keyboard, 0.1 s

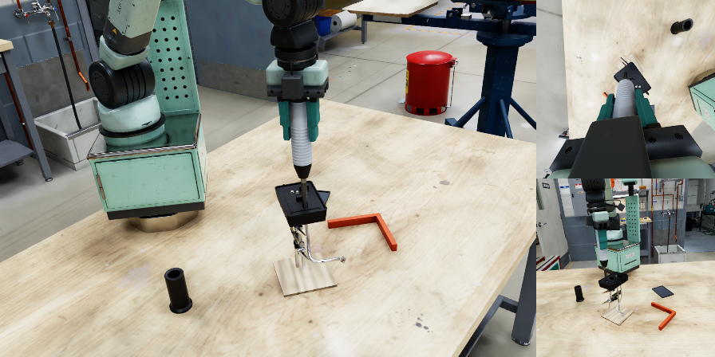R 26 364 810, 0 100 0, -96 0 28, 35. Camera 727, -4 49 87, 100 9 0

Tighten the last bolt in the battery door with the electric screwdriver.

> x35
